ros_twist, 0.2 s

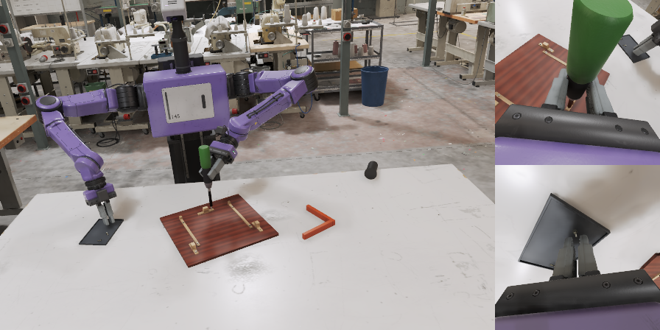R 490 -343 785, 28 14 -95, -44 90 0, 10. L 509 17 917, 56 -67 -49, -77 -64 0, 31. Base. Camera 1825 -63 1562, -89 15 -43, 20 98 -7

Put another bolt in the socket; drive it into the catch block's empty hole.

right_twist: {linear: {x: 0.002, y: 0.001, z: -0.019}, angular: {x: 0.00, y: 0.00, z: 0.00}}
right_gripper: {position: 0.010}
left_twist: {linear: {x: 0.000, y: 0.004, z: -0.012}, angular: {x: 0.00, y: 0.00, z: 0.00}}
left_gripper: {position: 0.000}
cmd_vel: {linear: {x: 0.000, y: 0.000}, angular: {z: 0.00}}
